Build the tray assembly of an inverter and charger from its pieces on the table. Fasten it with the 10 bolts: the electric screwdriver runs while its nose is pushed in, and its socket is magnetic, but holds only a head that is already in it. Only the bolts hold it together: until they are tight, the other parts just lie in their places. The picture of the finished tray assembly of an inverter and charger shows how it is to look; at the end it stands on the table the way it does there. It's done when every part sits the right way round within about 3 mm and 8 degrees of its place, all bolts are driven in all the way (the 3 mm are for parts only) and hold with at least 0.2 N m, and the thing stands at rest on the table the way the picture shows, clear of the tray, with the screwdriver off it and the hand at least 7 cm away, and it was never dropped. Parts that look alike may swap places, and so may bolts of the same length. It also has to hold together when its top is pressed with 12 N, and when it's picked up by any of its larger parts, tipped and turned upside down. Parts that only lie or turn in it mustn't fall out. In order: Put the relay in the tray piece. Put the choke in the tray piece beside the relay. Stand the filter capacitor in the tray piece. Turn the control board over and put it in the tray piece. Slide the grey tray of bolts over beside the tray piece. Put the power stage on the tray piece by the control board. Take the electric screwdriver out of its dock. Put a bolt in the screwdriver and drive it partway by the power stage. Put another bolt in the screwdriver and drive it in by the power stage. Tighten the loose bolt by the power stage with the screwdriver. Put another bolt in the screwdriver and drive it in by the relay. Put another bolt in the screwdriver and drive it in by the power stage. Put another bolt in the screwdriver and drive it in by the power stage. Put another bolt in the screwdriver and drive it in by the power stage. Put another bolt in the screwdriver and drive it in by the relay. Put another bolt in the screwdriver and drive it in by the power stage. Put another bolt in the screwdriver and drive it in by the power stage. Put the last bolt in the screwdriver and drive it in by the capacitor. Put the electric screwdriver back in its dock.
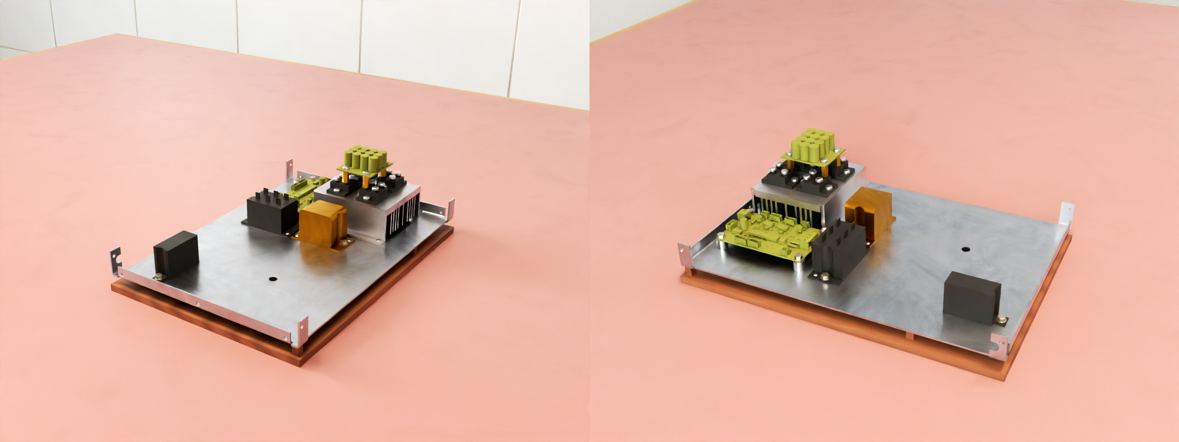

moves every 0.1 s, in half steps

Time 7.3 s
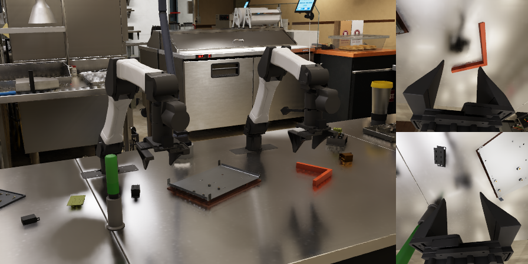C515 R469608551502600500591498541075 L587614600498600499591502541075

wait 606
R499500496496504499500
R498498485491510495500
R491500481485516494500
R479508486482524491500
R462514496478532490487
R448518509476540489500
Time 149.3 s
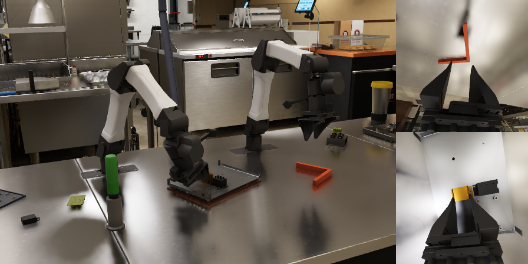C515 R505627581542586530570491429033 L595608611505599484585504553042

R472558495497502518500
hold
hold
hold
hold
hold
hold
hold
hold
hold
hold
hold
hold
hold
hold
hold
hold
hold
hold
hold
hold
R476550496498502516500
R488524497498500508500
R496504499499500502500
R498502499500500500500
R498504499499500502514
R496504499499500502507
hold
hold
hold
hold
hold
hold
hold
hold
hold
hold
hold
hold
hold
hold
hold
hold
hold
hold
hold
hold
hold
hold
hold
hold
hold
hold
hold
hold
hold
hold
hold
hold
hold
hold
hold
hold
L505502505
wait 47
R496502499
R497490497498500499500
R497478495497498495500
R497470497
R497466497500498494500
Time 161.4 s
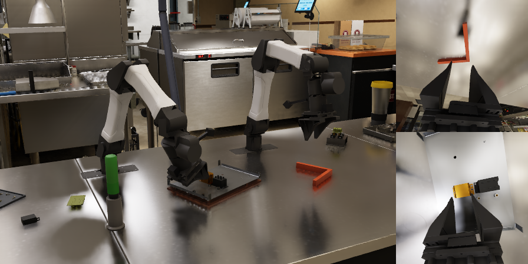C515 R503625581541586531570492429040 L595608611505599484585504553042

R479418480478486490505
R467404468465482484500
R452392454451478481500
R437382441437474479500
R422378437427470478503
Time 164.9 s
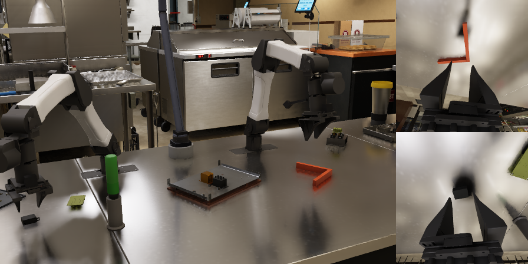C515 R375627523497599490584508554049 L595608611505599484585504553042

R489532501
hold
hold
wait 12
R489530501503500503500
R486532496501502502500
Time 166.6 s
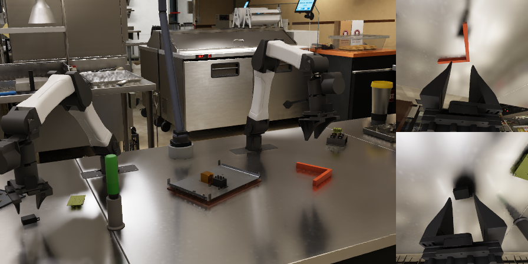C515 R375628522496599489583509555049 L596608611505599484585504553042

R487542494501504504500
R486554496501506502500
R489564503
R492570508506506502500
R493562511
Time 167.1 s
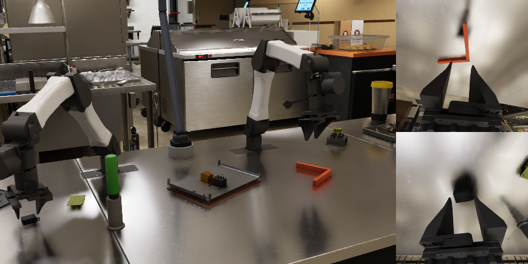C515 R374633522496599489583509554049 L596608611505599484585504553042

R492550508506506502500
hold
hold
hold
R490526506503504503479
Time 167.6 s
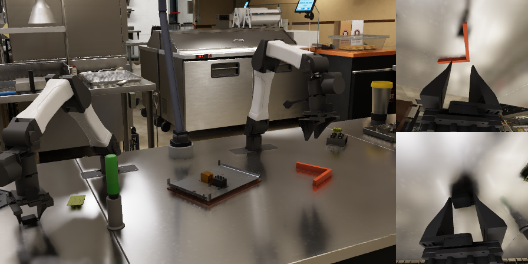C515 R375636522497599490584508554049 L596608611505599484585504553042

hold
hold
hold
hold
R492526506504504501490
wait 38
R492524506
R492508506
R492490506501504502500
R493472504499504504500
R493456502497504503500
R493448502
R496442501495504505500
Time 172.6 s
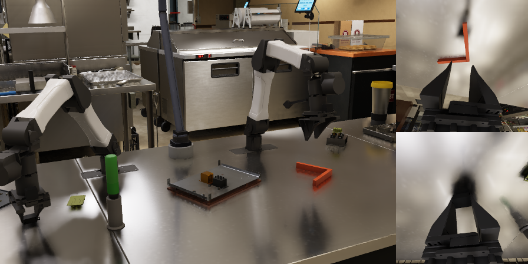C515 R375634522496599490584508554035 L596607611505599484585504553042

R504438495493504502500
R517436492490504497500
R531434494489504495500
R546428498486506492500
R565412491478506490500
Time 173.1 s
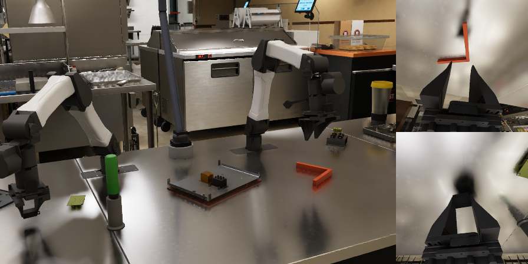C515 R377629522497599488585509553035 L596607611505599484585504553042

R586394480468506489500
R605386487462504486500
R618386499462504481500
R625388511462504479500
R626392516461504475500
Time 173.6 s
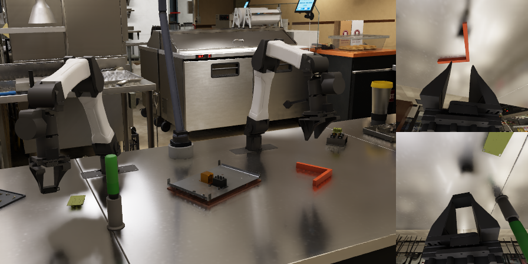C515 R395610521504595470585513551035 L596607611505599484585504553042

R629396523462504473500
R632402532465502470500
R636414533468502464500
R642428533476500460500
R650448528483498456500
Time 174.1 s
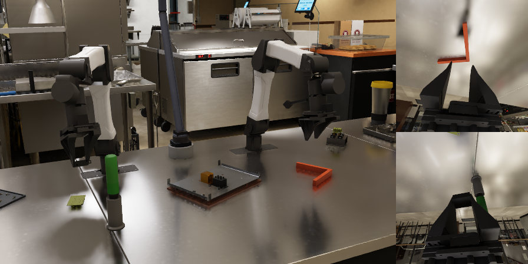C515 R418594528518587455586508551035 L596607611505599484585504553042

R655466525494496453500
R660486523505496452500
R665500524513494452500
R666504531519494451500
R667508541525494453500
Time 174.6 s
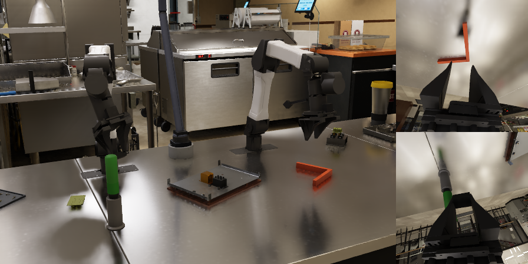C515 R445592533541582460582487556035 L596607611505599484585504553042

R662506552529492454500
R659504562532492457500
R655500571536490460500
R650494582540490461500
R641490590541490463500
